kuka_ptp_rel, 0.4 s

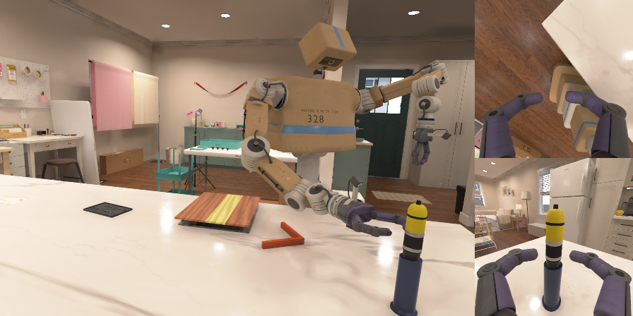R joints 40 28 -69 60 40 -12 147, 667 -316 156, 100 -1 1, -1 -100 0, 46, tips 0 -32 130, 0 31 131. L joints 124 41 -121 125 -69 15 -88, 329 280 201, 0 0 -100, 21 -98 0, 32, tips 0 25 130, 0 -24 130. Torso joints 499. Base. Camera 1005 -855 378, -88 44 -16, 44 90 4

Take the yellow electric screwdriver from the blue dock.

R: PTP_REL {A1 3.41, A2 -5.55, A3 1.94, A4 -11.97, A5 -3.52, A6 5.38, A7 2.32}
R: GRIP(46.0)
L: PTP_REL {A1 0.02, A2 0.03, A3 0.01, A4 0.07, A5 0.00, A6 -0.01, A7 0.05}
L: GRIP(32.2)
